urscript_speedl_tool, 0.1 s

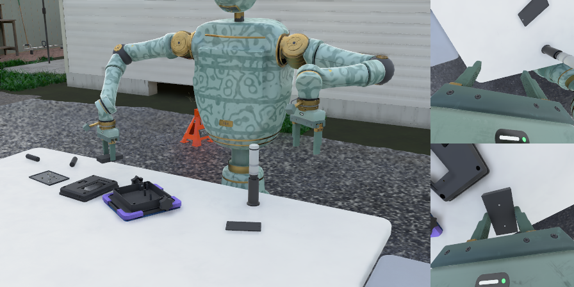R -444 656 1993, 0 100 0, -61 0 79, 50. L 280 467 1501, 0 100 0, -50 0 87, 87. Base. Camera 742, 0 29 96, 100 1 0

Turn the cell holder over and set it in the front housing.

speedl(in_tool([0.000, 0.000, 0.000, 0.00, 0.00, 0.00]), a=5) # right
rq_move(153) # right
speedl(in_tool([0.000, 0.000, 0.000, 0.00, 0.00, 0.00]), a=5) # left
rq_move(54) # left
set_base([0.000, -0.027, 0.00])
